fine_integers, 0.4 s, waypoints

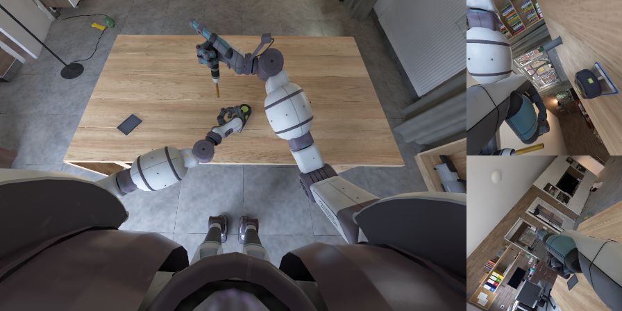R 554 156 1153, -57 82 4, 82 57 1, 0, tips 86 116 98, 32 46 78, 7 44 72. L 573 41 922, 99 12 -6, -13 98 -17, 0, tips 24 -50 133, 28 -65 135, 9 -55 83. Base. Camera 112 3 1501, 36 2 -93, 6 -100 0
55400,15613,115345,-7245,-14118,-7677,0,8566,11630,9833,3151,4571,7820,676,4376,7184,57309,4115,92203,-2364,16114,-329,0,2417,-4968,13314,2777,-6500,13534,873,-5467,8254,0,0,0

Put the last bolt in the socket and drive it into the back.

55358,15631,115410,-7277,-14194,-7667,0,8332,11801,9883,3154,4752,7523,708,4805,6923,57373,4087,93044,-2317,16120,-375,17,2453,-5328,13139,2787,-6239,13422,871,-5431,8257,2,-4,0
